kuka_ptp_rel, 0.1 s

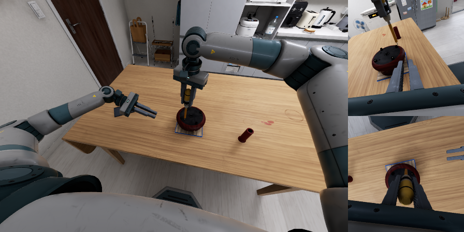R joints 95 13 -85 102 -85 95 -71, 538 37 1042, 1 0 -100, 34 94 1, 29. L joints 35 62 -47 105 -51 59 -85, 513 210 935, -1 -92 -40, -99 6 -13, 13. Torso joints 719. Base. Camera 130 18 1438, 61 13 -78, 20 -98 0

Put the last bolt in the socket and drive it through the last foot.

R: PTP_REL {A1 -0.53, A2 1.86, A3 -0.20, A4 0.56, A5 -0.53, A6 -0.18, A7 -1.35}
R: GRIP(19.4)
L: PTP_REL {A1 3.81, A2 0.33, A3 -0.93, A4 1.44, A5 -4.65, A6 3.44, A7 2.69}
